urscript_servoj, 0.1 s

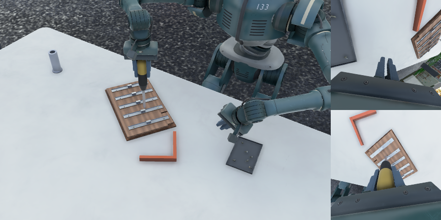R joints 100 39 -88 85 -83 99 17, 515 -206 989, -1 1 -100, 50 -86 -1, 33. L joints 73 41 -84 90 -68 71 39, 449 95 834, -24 -54 -81, 4 -83 55, 8. Torso joints 331. Base. Camera 1266 363 1692, -62 -39 -68, -54 84 1
servoj([1.7409, 0.6834, -1.5351, 1.4904, -1.4470, 1.7209, 0.2887]) # right
rq_move(180) # right
servoj([1.2679, 0.7182, -1.4629, 1.5645, -1.1891, 1.2462, 0.6756]) # left
rq_move(236) # left
set_torso([0.331])
set_base([0.000, 0.000, 0.0000])

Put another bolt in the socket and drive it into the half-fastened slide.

servoj([1.7356, 0.7023, -1.5401, 1.4239, -1.4671, 1.7247, 0.2021]) # right
rq_move(254) # right
servoj([1.3358, 0.7397, -1.5321, 1.6044, -1.2575, 1.2516, 1.0682]) # left
rq_move(233) # left
